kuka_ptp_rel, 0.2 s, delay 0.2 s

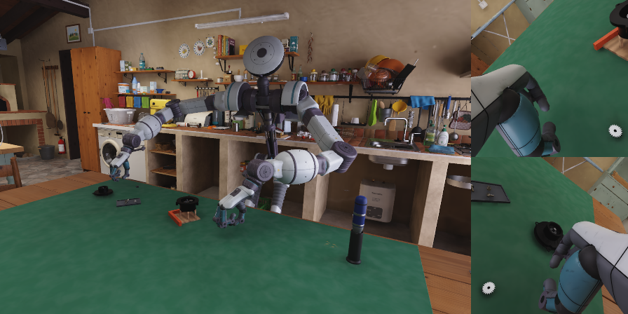R joints 45 82 -47 89 77 -29 9, 632 -666 43, 0 0 -100, 100 0 0, 11, tips 24 36 133, 26 81 136, 9 54 93. L joints 70 41 -57 87 54 -53 8, 813 186 42, 0 0 -100, -86 50 0, 12, tips 24 -35 133, 26 -80 136, 9 -54 93. Torso joints 479. Base. Camera 1669 665 531, -86 -46 -21, -48 88 2

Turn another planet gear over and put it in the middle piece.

L: PTP_REL {A1 -1.65, A2 0.72, A3 0.02, A4 3.75, A5 -2.56, A6 -0.67, A7 3.23}
L: GRIP(12.0)
